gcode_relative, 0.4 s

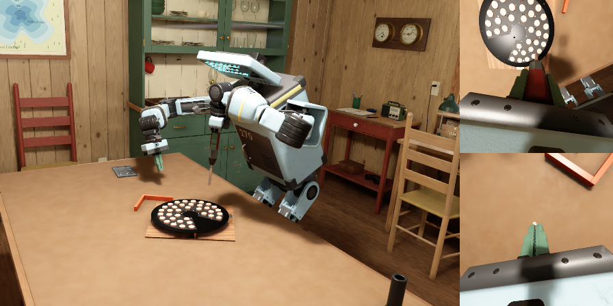R 485 -179 93, -13 32 -94, 98 17 -8, 2. L 428 180 290, 3 -11 -99, -65 -76 6, 32. Base. Camera 1226 1461 719, -54 -79 -29, -84 55 6

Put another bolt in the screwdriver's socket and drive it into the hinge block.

T1 G91 G1 X-23.0 Y90.8 Z8.2 A13.6 B0.9 C2.5 S0.0
T2 G91 G1 X-2.3 Y-85.6 Z21.7 A-2.7 B0.3 C7.5 S0.0
